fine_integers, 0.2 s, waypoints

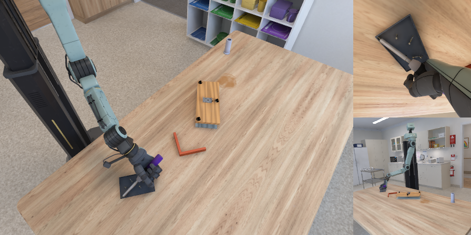R 279 -623 66, 39 -90 -21, 29 34 -90, 0, tips 44 76 123, 27 49 77, 8 48 77, -13 45 71. Base. Camera 229 -986 945, 21 59 -78, 94 -34 0
27860,-62261,6582,37,21216,-15677,0,4400,7556,12336,2726,4924,7737,768,4841,7729,-1326,4513,7064,0,0,0

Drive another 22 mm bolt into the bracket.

27203,-62470,7532,665,19910,-17199,0,4364,7690,12252,2769,5653,7028,768,5441,7329,-1260,4631,6777,-1,2,-2
